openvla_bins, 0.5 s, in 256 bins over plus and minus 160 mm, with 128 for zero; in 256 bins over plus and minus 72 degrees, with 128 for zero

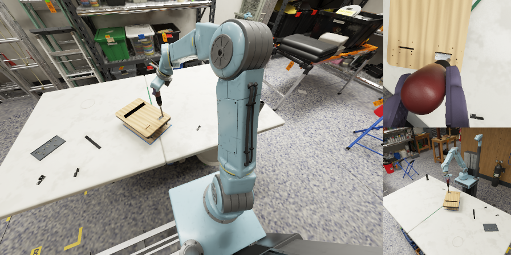R -172 -202 654, -48 42 77, 29 -75 59, 34. Base. Camera 678, 0 -62 -78

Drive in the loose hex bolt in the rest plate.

128 117 115 128 128 128 91 128 128 128
